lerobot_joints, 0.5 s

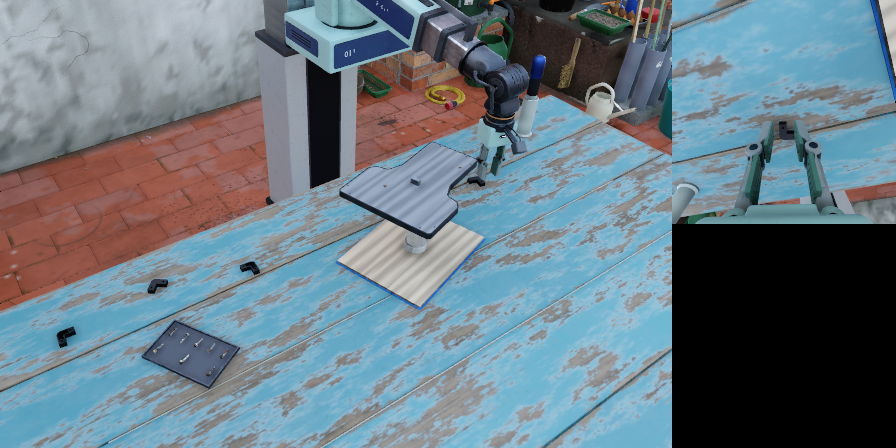R joints -4 79 42 42 0 -78 18, 583 40 59, 0 0 -100, -23 -97 0, 26. Torso joints 665. Base. Camera 1346 -913 878, -63 43 -65, 56 83 0
{"j1.pos": -4.2, "j2.pos": 78.6, "j3.pos": 41.8, "j4.pos": 41.6, "j5.pos": 0.1, "j6.pos": -78.4, "j7.pos": 17.7, "grip.pos": 27, "t1.pos": 665.0, "forward.pos": 0.0, "left.pos": 0.0, "turn_left.pos": 0.0}

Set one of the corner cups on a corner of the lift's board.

{"j1.pos": -4.9, "j2.pos": 76.2, "j3.pos": 38.3, "j4.pos": 38.1, "j5.pos": 0.1, "j6.pos": -76.0, "j7.pos": 18.4, "grip.pos": 25, "t1.pos": 665.0, "forward.pos": 0.0, "left.pos": 0.0, "turn_left.pos": 0.0}
